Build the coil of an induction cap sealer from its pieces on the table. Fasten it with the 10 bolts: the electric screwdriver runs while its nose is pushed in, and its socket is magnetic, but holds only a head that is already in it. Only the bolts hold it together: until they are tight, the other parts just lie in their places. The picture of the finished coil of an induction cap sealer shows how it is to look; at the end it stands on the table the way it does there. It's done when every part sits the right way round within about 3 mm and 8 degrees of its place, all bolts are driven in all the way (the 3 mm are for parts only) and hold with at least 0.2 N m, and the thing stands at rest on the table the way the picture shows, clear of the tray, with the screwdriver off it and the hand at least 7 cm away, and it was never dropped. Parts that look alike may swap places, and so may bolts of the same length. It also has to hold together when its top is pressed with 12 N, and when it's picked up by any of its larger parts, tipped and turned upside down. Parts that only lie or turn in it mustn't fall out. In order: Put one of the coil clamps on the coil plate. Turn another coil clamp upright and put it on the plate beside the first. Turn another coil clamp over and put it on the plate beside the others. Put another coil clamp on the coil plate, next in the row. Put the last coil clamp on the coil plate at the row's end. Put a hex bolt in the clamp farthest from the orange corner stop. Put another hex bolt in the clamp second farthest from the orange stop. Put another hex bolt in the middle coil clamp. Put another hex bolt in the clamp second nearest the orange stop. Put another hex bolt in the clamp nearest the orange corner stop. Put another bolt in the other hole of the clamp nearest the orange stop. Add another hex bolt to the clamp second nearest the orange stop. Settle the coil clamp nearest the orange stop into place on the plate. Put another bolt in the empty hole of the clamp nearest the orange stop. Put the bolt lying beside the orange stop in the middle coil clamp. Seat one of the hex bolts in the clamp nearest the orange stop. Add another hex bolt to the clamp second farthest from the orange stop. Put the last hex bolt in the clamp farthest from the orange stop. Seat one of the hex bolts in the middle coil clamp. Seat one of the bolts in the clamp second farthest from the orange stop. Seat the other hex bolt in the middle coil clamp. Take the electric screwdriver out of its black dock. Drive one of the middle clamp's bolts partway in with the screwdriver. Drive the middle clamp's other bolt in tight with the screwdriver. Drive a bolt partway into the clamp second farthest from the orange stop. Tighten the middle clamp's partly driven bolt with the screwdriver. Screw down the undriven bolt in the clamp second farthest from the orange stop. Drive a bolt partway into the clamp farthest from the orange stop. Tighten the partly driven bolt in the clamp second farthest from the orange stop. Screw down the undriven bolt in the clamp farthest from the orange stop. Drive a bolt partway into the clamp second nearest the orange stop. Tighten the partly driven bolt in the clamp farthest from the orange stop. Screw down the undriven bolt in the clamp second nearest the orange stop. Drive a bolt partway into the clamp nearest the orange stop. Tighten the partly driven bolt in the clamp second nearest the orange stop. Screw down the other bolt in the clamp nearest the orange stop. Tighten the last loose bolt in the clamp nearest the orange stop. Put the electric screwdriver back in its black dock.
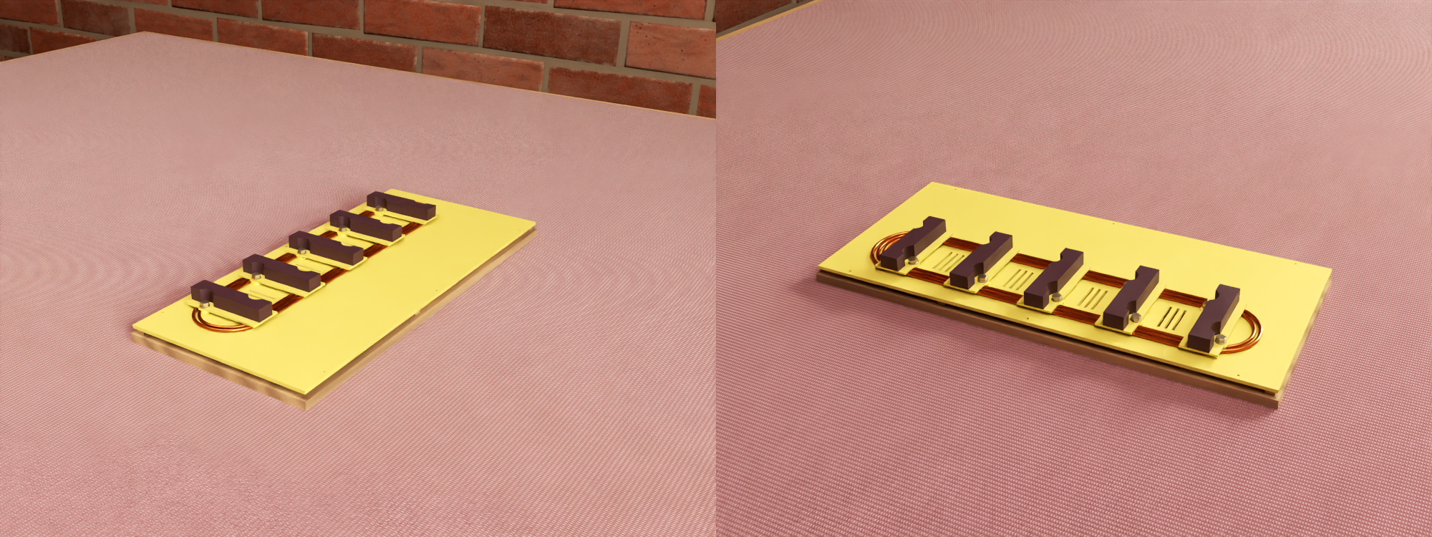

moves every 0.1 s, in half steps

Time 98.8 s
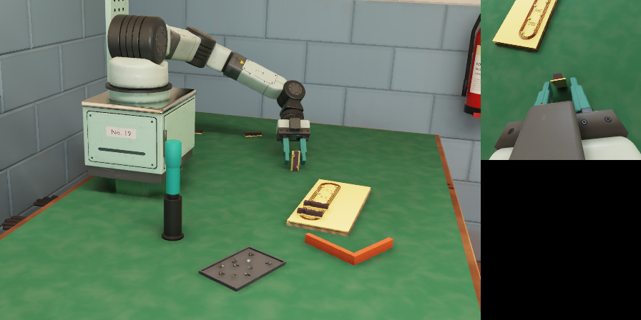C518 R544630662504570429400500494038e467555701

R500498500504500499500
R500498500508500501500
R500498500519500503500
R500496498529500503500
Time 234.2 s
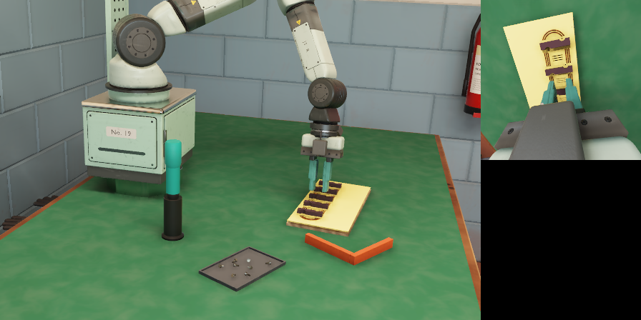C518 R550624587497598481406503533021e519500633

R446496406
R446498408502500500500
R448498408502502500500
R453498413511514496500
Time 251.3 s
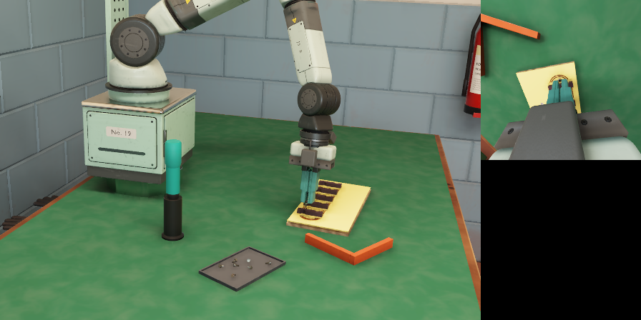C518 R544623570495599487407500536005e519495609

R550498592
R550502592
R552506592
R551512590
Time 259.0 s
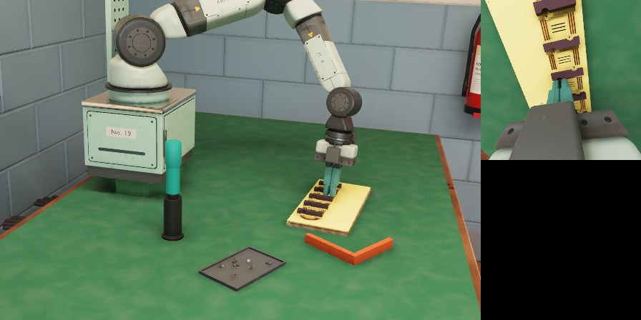C518 R560631599491599487407496537005e523509635

R500498500502502502500
R500498500505504503500
hold
hold
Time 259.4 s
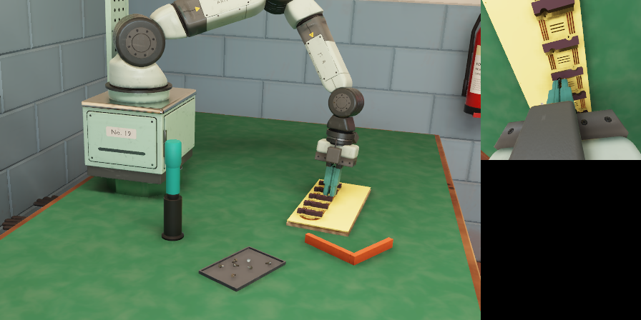C518 R560631599489599489408494538005e523509633

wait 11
R500500500500500500509
R500504500
R500506500
hold
hold
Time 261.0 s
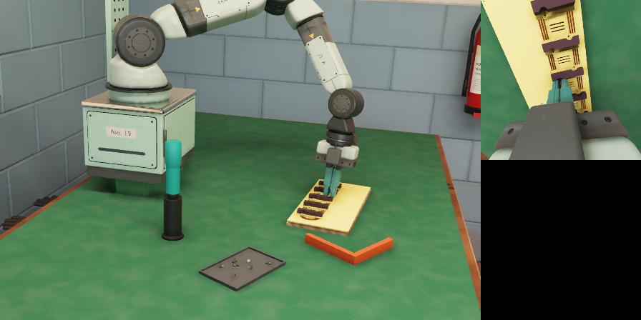C518 R560631599489599489408494538005e524510633

hold
hold
hold
hold
hold
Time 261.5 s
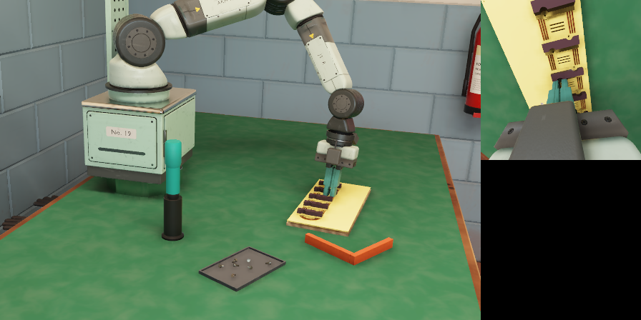C518 R560631599489599489408494538005e524509633

hold
hold
hold
hold
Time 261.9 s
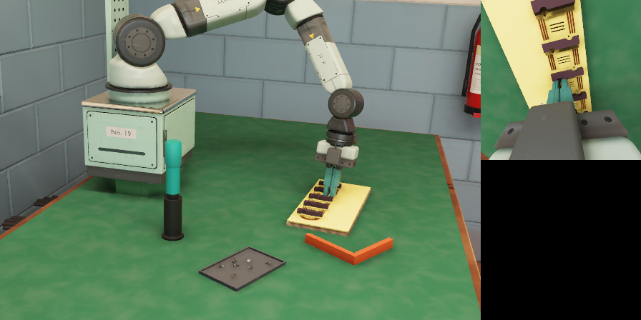C518 R560631599489599489408494538005e524509633

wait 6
R500500500500500500516
hold
hold
hold
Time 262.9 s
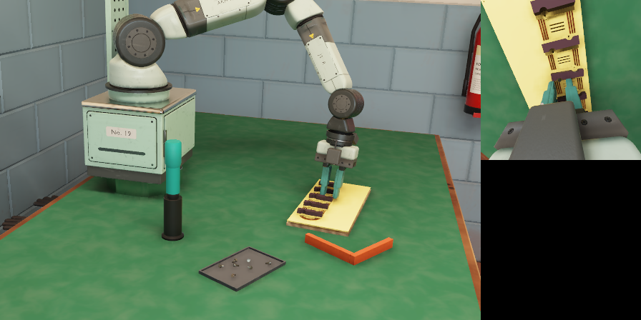C518 R560631599489599489408494538021e524509633

hold
hold
hold
hold
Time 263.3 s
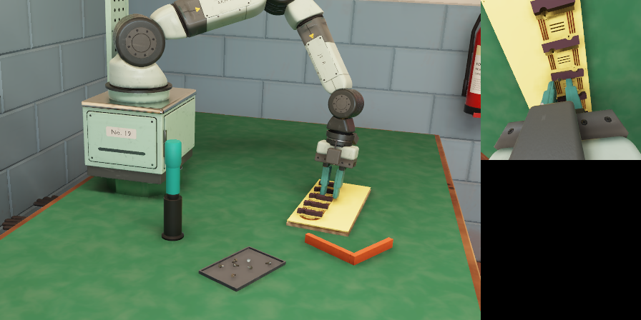C518 R560631599489599489408494538021e524509633

hold
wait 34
R500500500505498495500
R500500502510498490500
R502500502512496488500
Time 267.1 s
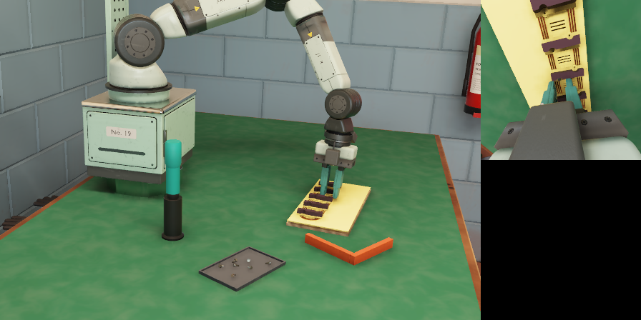C518 R560631599494600494407497537021e523507630

R500500502510496488500
R500498500507498493500
hold
hold
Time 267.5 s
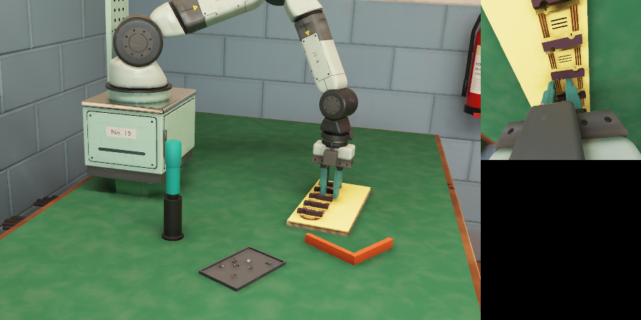C518 R560631599498600498406499535021e523504624

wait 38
R500496500
R502490500
R500484502509500496493
R496482503528500489500
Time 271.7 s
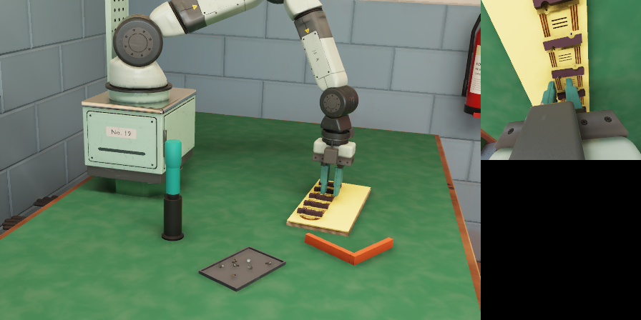C518 R560629599500600500406499535018e522502622

R496484501536500485493
R496496503530500488495
R498504502521500492497
R498508500509500496497
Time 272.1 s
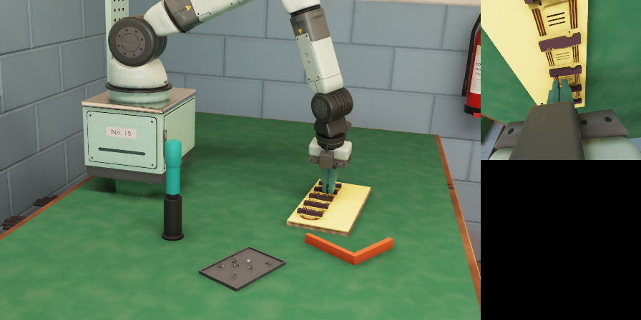C518 R559628600508597522406500535005e519498600

R500506500502500500497
hold
hold
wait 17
R500502498
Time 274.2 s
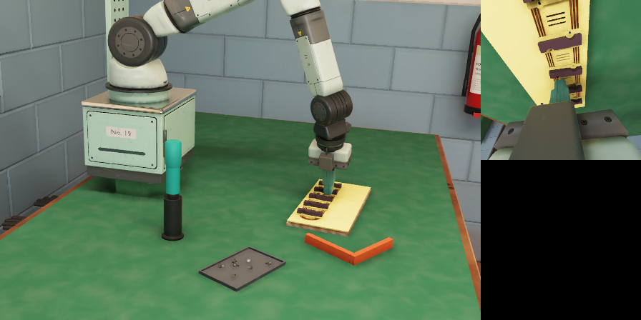C518 R559629600509597522406500535000e519499599

R497504496
R497506496
hold
R500500498
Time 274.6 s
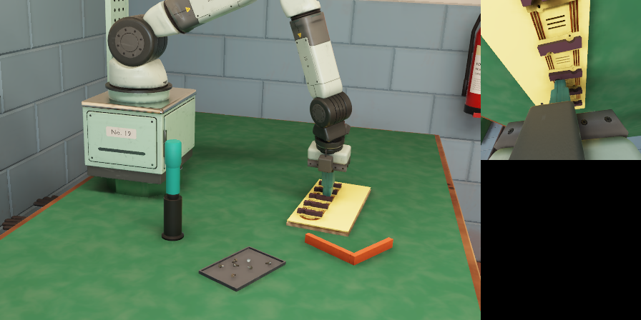C518 R559630599508597522406500535000e520499598

hold
hold
hold
hold
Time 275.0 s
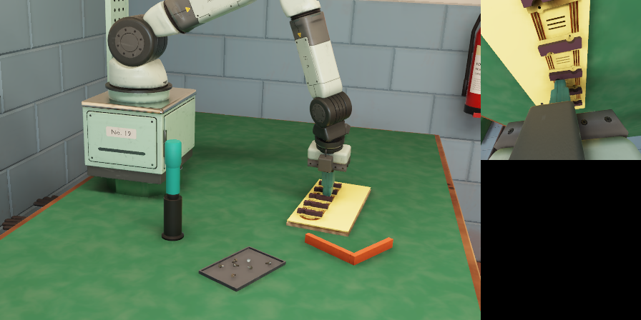C518 R559629599509597522406500535000e519499598

hold
hold
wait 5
R500502500
R500504500
